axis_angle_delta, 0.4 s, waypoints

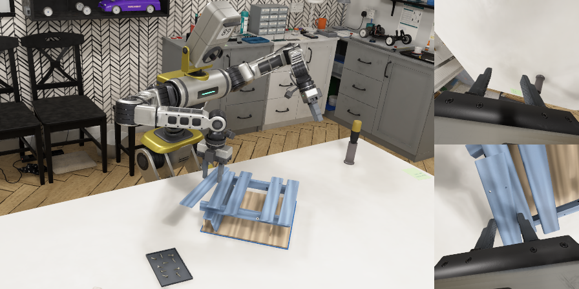R 426 -281 149, -2 0 -100, 94 33 -1, 43. L 483 260 253, 54 5 -84, -63 69 -37, 58. Base. Camera 1391 -1341 944, -61 67 -42, 72 69 7

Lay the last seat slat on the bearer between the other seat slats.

right position: 7.3 12.0 -0.3; rotation: 0.01 -0.04 1.00 8.9; gripper: 3.3
left position: 0.0 0.0 0.0; rotation: -0.84 0.26 -0.47 0.1
base: 0.0 0.0 0.0
